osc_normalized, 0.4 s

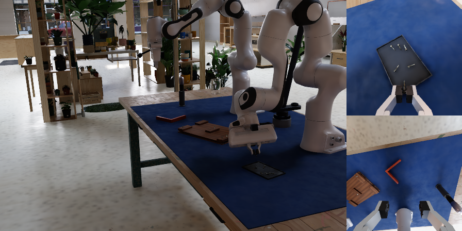R 591 -454 330, 0 0 -100, -17 -99 0, 50. L 421 425 57, 14 68 -72, 95 -30 -10, 6. Camera 1180 1678 610, -30 -92 -26, -95 32 -3

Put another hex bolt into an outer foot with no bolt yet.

[0.000, 0.000, 0.000, 0.000, 0.000, 0.000, -0.25, 0.051, -0.452, 0.203, 0.016, 0.466, -0.123, 1.00]
